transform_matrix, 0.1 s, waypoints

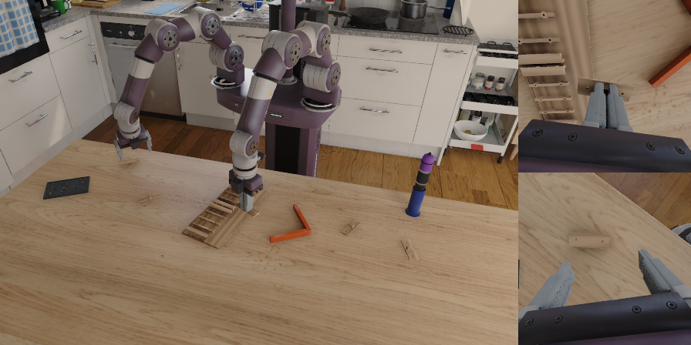R 407 -386 82, -27 -32 -91, -86 51 7, 94. L 474 140 88, -1 1 -100, 22 98 1, 7. Base. Camera 1260 636 876, -71 -40 -58, -50 87 0
right matrix: -0.443 -0.855 -0.268 0.407 -0.798 0.513 -0.318 -0.386 0.409 0.073 -0.910 0.082; gripper: 0.094
left matrix: -0.976 0.217 -0.007 0.474 0.217 0.976 0.007 0.140 0.009 0.005 -1.000 0.088; gripper: 0.007
base: 0.000 0.000 0.000

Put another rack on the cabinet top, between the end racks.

right matrix: -0.540 -0.784 -0.307 0.416 -0.688 0.621 -0.375 -0.411 0.485 0.009 -0.875 0.070
left matrix: -0.979 0.203 0.000 0.506 0.203 0.979 -0.003 0.094 -0.001 -0.003 -1.000 0.083; gripper: 0.000
